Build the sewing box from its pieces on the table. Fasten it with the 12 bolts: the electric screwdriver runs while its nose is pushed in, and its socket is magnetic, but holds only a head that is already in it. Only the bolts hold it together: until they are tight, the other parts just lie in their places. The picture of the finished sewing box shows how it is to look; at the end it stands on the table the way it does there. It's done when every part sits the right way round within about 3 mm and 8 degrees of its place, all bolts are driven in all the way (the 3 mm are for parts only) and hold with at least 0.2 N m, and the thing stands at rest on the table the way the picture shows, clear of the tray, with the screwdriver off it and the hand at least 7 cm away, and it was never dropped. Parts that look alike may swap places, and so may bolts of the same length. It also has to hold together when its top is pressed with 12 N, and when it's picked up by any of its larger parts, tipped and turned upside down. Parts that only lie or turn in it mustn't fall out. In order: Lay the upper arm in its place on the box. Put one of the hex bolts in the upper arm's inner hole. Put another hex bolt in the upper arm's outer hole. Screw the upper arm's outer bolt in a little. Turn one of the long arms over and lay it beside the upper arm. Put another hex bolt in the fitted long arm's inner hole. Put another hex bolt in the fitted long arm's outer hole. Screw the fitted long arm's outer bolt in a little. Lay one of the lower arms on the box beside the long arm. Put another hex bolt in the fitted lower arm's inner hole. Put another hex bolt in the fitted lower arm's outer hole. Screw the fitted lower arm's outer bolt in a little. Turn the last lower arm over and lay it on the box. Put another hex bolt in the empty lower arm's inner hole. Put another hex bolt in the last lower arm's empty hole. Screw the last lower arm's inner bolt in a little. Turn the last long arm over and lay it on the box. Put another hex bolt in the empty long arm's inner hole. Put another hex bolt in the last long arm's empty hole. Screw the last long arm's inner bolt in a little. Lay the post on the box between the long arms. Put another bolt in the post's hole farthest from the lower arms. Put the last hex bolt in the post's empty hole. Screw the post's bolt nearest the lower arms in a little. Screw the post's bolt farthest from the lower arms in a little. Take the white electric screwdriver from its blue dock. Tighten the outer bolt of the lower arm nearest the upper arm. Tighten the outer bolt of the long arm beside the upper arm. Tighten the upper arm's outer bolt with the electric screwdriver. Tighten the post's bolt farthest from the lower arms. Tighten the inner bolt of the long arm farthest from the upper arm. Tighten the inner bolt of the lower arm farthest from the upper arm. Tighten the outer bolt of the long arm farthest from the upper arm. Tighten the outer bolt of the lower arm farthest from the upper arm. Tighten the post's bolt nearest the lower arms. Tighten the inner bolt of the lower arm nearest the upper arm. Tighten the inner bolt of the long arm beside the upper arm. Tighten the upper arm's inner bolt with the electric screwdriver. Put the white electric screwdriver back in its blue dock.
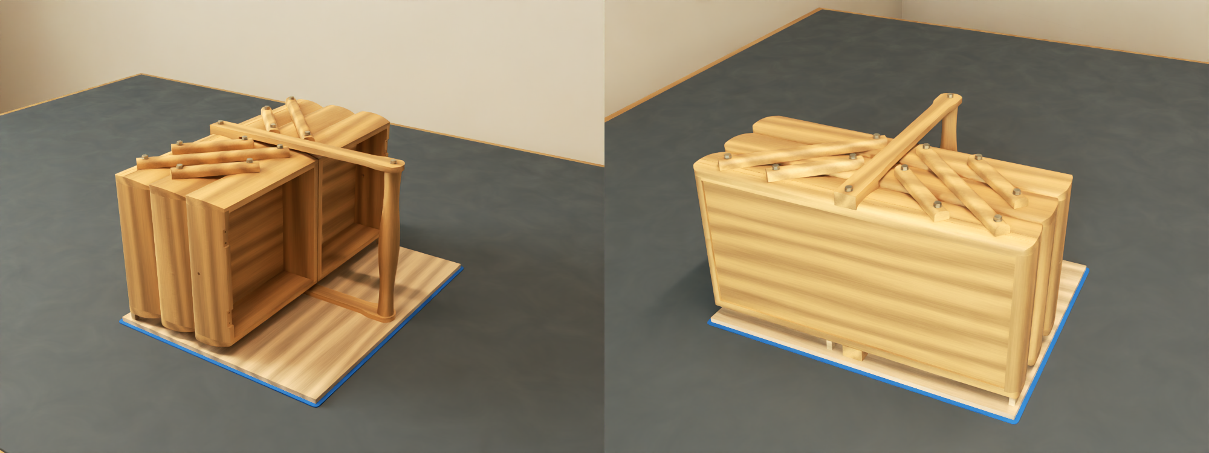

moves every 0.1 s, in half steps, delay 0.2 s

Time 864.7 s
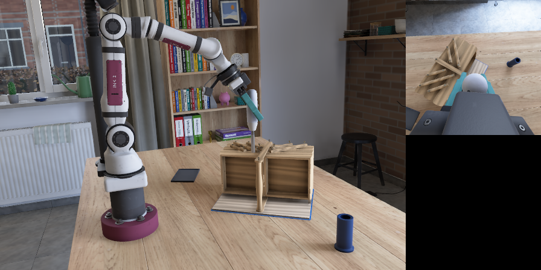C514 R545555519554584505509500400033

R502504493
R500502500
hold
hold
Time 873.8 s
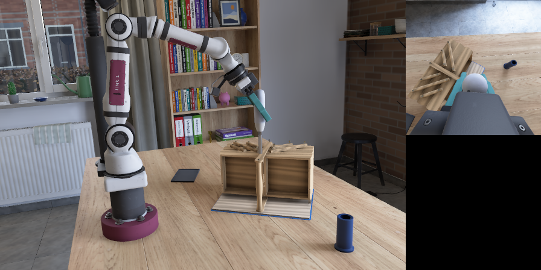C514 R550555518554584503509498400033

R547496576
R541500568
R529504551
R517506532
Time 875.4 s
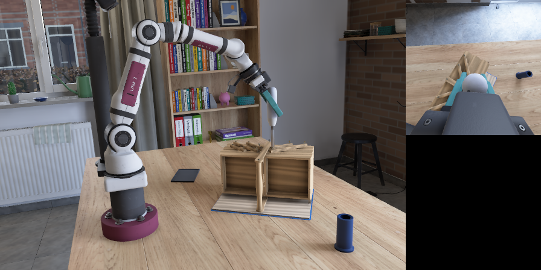C514 R563556539554584504509499400033

R498508501
R499510503
R499510503
hold
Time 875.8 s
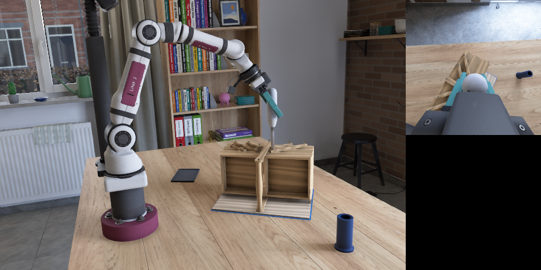C514 R563557539554584504509499400033

hold
hold
R503508501
hold
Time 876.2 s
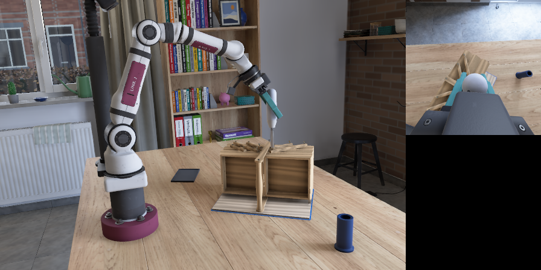C514 R562558539554584503509498400033

R501508502
hold
R500506500
hold
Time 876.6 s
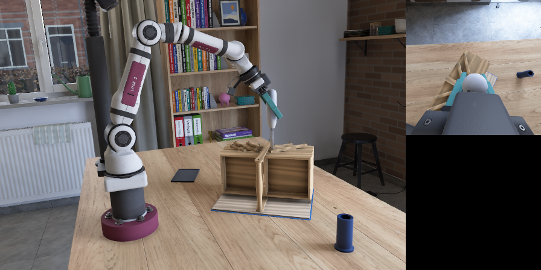C514 R563558539554584504509499400033

hold
hold
hold
hold
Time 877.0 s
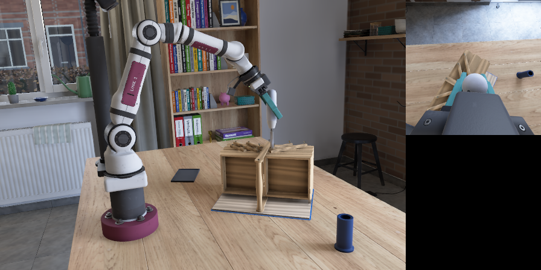C514 R562558539554584504509498400033

hold
R502506499
R502508499
R500508500
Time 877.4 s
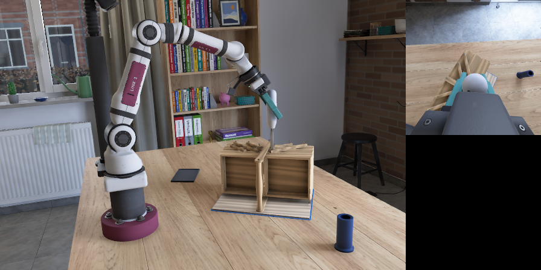C514 R562558539554584504509498400033

hold
R499508498
hold
hold
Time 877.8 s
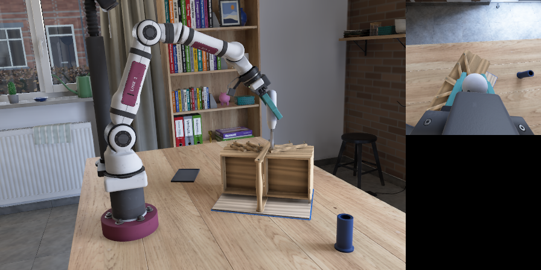C514 R562559539554584504509498400033

hold
hold
hold
R499506498
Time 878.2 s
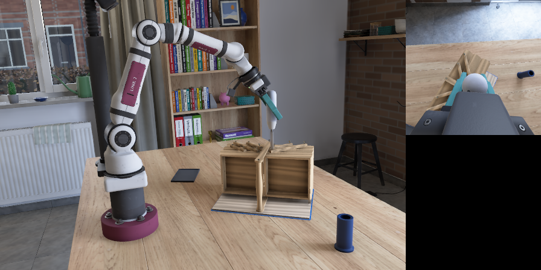C514 R562559539554584504509499400033

R499508498
hold
hold
R500508500
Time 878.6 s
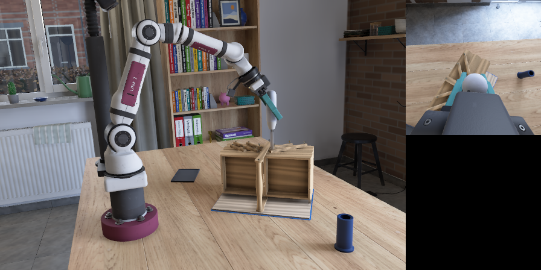C514 R562559539555584504509499400033

hold
hold
hold
R500508500
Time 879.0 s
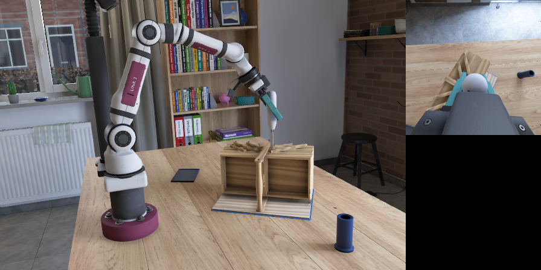C514 R562559539555584504509499400033

hold
hold
R499508498
hold
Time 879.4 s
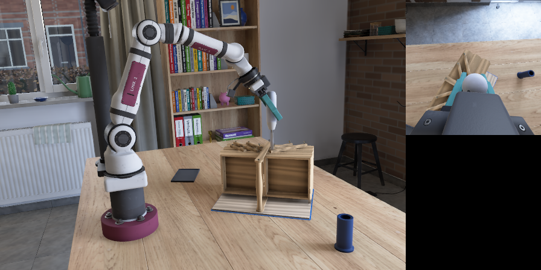C514 R562559539555584504509499400033

hold
R500508500
hold
hold
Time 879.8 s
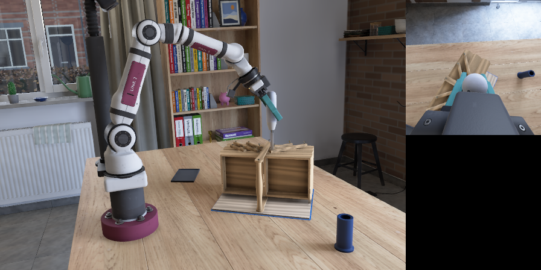C514 R562560539555584504509499400033

hold
hold
hold
hold
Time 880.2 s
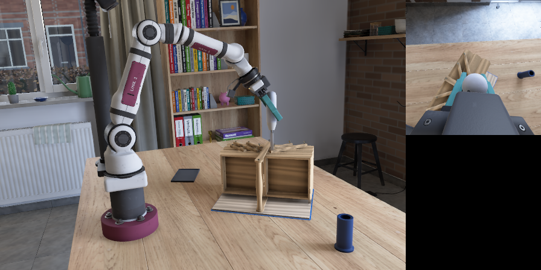C514 R562560539555584504509499400033

R500508500
hold
R499508498
R501508497
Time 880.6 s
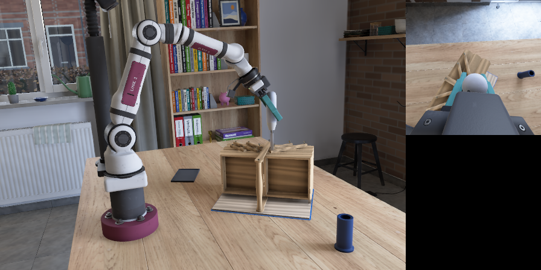C514 R562560539555584504509499400033

R501508497
hold
R500508500
R500510500
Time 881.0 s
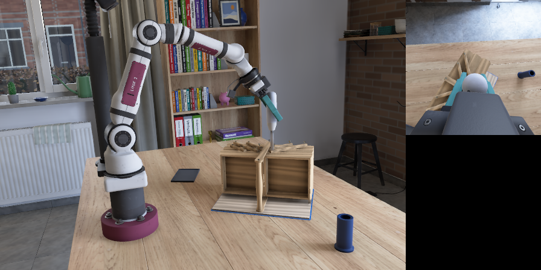C514 R562560539554584504509499400033

hold
R499508498
hold
hold
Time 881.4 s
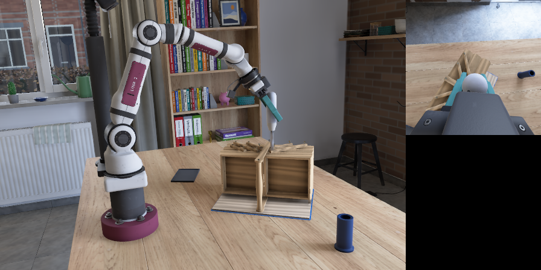C514 R562560539554584504509499400033

hold
hold
hold
hold
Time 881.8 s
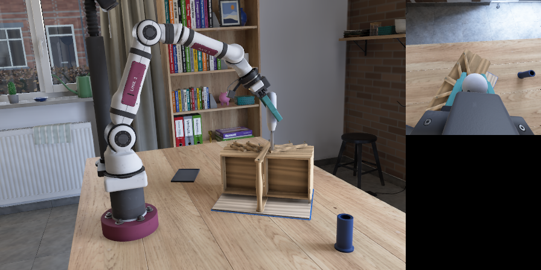C514 R562560539555584504509499400033

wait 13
R502500499
R501490497
R501484497
R500478500
R505474517
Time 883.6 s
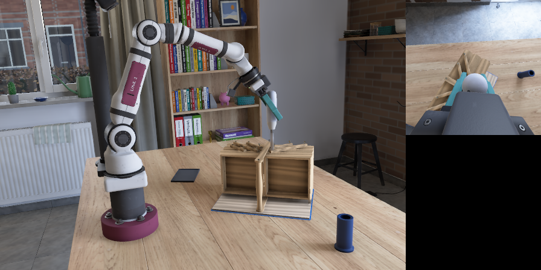C514 R562559539554584504509499400033

R511480539
R514490548
R514500548
R511506532
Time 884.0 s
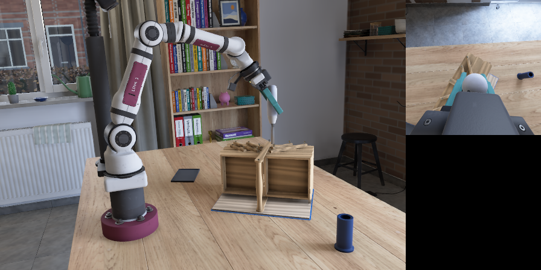C514 R564555544554584503509498400033

R505506513
R501504502
hold
hold
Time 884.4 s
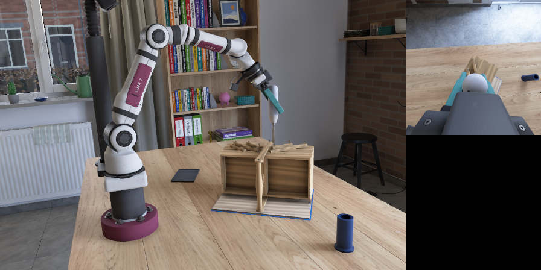C514 R566556549554584504509498400033

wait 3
R500500500
R501502502
R501504502
R500504500
R500506500
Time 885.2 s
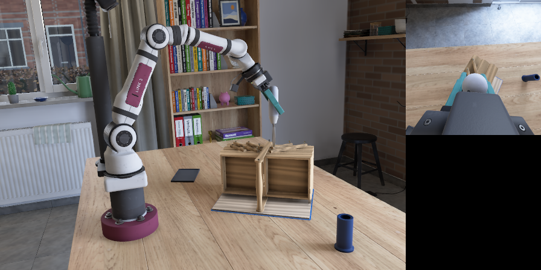C514 R566557550554584504509499400033

R499508498
R499510498
R500508500
R500508500
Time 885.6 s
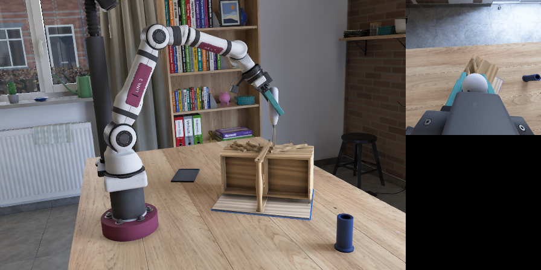C514 R566558549555584504509499400033

hold
R502508499
hold
R500506500
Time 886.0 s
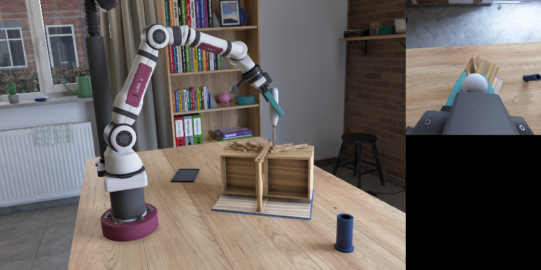C514 R566558550554584504509499400033

R500506500
hold
R500506500
hold
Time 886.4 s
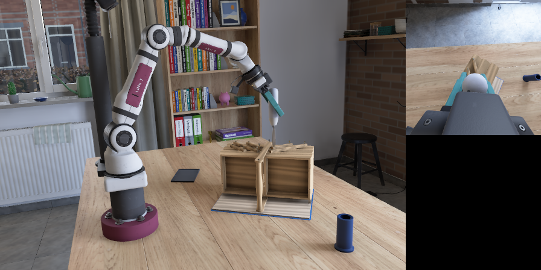C514 R566558550554584504509499400033

R500506500
hold
hold
hold
